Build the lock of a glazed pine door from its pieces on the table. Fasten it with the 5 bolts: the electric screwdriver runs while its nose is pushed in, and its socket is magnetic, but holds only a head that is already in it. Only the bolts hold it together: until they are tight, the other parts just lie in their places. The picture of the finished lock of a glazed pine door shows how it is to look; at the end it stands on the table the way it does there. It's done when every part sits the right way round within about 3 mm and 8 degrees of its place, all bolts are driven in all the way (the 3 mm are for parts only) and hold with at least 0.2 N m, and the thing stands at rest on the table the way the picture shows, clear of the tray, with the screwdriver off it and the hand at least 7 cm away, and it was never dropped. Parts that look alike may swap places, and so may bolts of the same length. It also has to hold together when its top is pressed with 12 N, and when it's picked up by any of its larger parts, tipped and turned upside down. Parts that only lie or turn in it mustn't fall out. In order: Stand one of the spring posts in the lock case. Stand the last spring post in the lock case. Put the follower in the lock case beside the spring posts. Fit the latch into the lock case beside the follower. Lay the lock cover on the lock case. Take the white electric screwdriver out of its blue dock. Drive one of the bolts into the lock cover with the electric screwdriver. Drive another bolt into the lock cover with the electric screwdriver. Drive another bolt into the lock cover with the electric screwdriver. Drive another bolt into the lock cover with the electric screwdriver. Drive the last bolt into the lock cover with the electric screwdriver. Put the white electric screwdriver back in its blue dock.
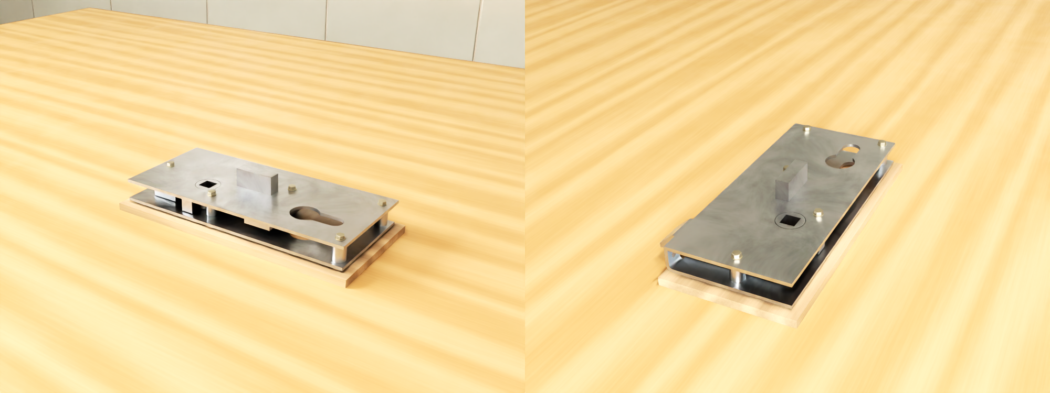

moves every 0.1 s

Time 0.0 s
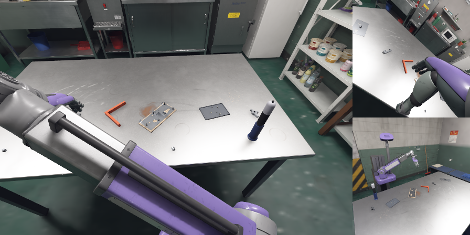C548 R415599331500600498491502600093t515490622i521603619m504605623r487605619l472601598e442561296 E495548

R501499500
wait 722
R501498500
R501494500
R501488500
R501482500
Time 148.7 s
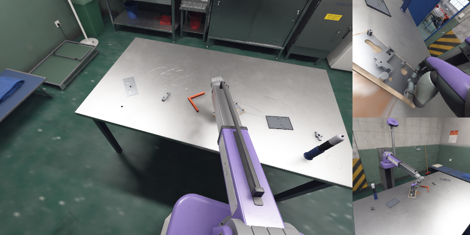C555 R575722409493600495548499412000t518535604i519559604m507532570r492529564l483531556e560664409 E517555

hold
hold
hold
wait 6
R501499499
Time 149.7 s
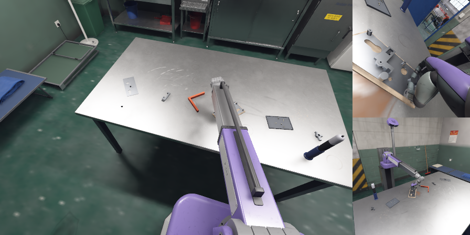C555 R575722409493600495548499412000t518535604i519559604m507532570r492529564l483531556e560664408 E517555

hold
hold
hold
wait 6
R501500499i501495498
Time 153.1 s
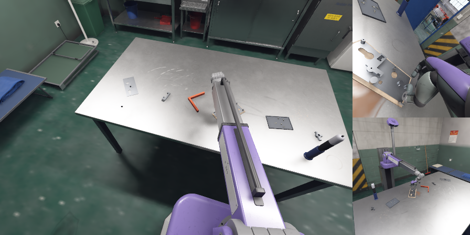C555 R574711407493600496548499412007t518529604i518566605m507536586r492531578l482532570e559655407 E517555

hold
hold
R500499499
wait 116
B502503500
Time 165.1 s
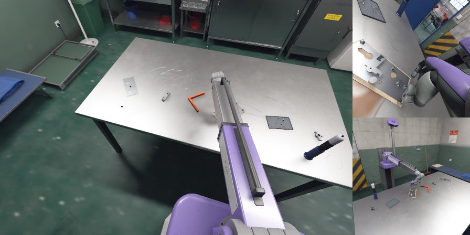C555 R574711407493600495548499412007t518529604i518566605m507536586r492531578l482532570e559655406 E517555

B507511500
B515523499
B522535499
B528545499
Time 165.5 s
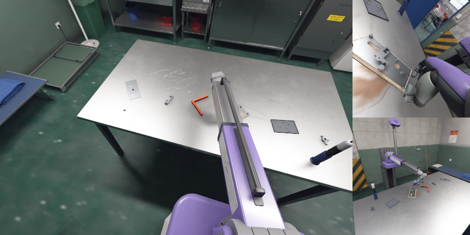C555 R570711408493600496546500411007t518529604i518566605m507536586r492531578l482532570e557655406 E517555

B532551498
B534553498
B532549498
B528544499
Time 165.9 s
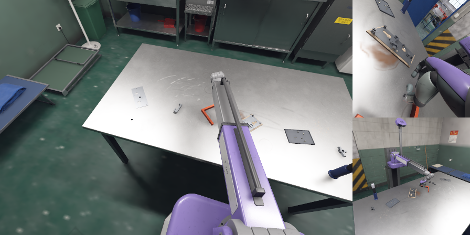C556 R569714405493600495547499412007t518529604i518566605m507536586r492531578l482532570e556658403 E517555

B521534499
B513521499
hold
hold
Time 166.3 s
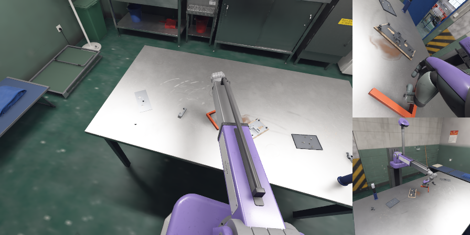C555 R570711404493600496546499411007t518529604i518566605m507536586r492531578l482532570e555655404 E517555

hold
hold
hold
hold
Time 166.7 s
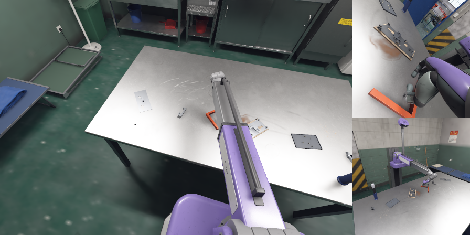C556 R571712401493600495547499412007t518529604i518566605m507536586r492531578l482532570e556656401 E517555

hold
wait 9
R500499499t500499500i500502500
R498498501501498501500
R494498504503496502500t499498500i499502500
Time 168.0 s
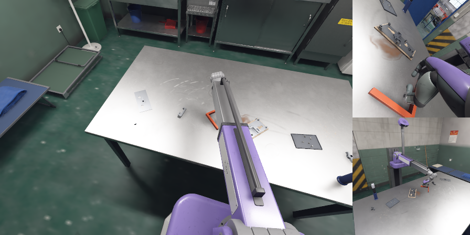C556 R570711402492600496548500413009t518528604i518568605m507536586r492531578l482532570e556656401 E517555

R488497509505493503500
R483496513506490504500
R477496515508486505500
R473496516509484506500
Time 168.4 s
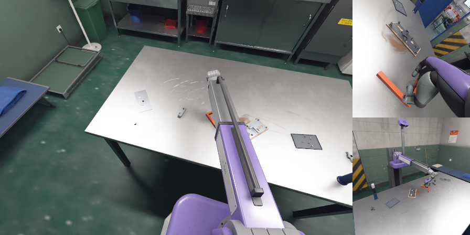C556 R563711407487599503560510421010t517527604i517568605m507536586r492531578l482532570e550653401 E517555

R470495516510482506500
R470494516510482506500
R468495515510482506500
R467497514509482506500
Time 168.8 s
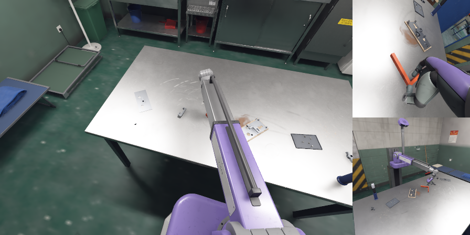C556 R551709414478597511575524438010t517527604i517568605m507536586r492531578l482532570e541649398 E517555

R467498513509481505500
R467498512509481505500
R467498511509481505500
R466498509508481504500
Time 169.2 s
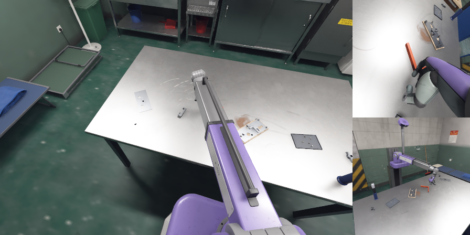C556 R538709419469594515586535462010t517527604i517568605m507536586r492531578l482532570e531648394 E517555

R465498507508481504500
R464498505509481504500
R464499504509481504500
R464499502508481503500
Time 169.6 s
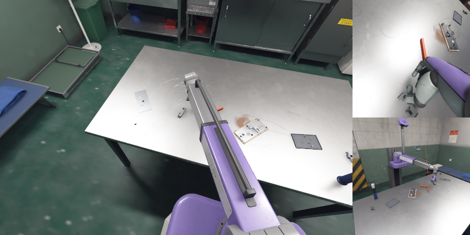C556 R524709421461591516590541488010t517527604i517568605m507536586r492531578l482532570e523647389 E517555

R463500501508481502500
R462500500508480502500
R461500499508480502500
R460499498508480502500
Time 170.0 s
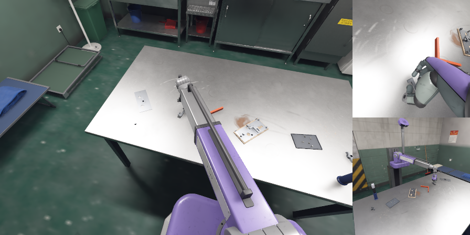C556 R509709422455588513589543515010t517527604i517568605m507536586r492531578l482532570e514648383 E517555

R460499496509481502500
R461499495509481501500
R462500494508481501500
R463500493508481501500
